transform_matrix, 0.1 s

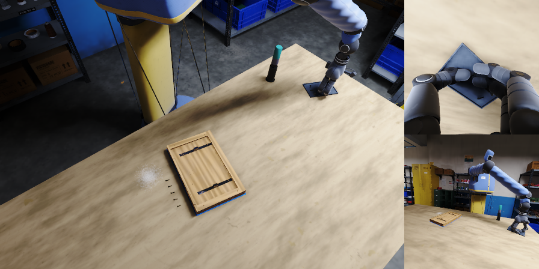R 843 108 5, 0 0 -100, -22 -98 0, 4, tips 0 -14 158, 15 12 158, -15 13 159. Base. Camera 732 -1055 954, -27 53 -80, 89 45 1
matrix: 0.975 -0.222 -0.001 0.843 -0.222 -0.975 0.002 0.108 -0.002 -0.002 -1.000 0.005; gripper: 0.004; thumb: 0.000 -0.014 0.158; index: 0.015 0.012 0.158; middle: -0.015 0.013 0.159
base: 0.000 0.000 0.000

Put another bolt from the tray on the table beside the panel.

matrix: 0.975 -0.223 -0.002 0.843 -0.223 -0.975 0.003 0.107 -0.003 -0.003 -1.000 0.004; gripper: 0.008; thumb: 0.000 -0.016 0.159; index: 0.015 0.016 0.162; middle: -0.015 0.014 0.160
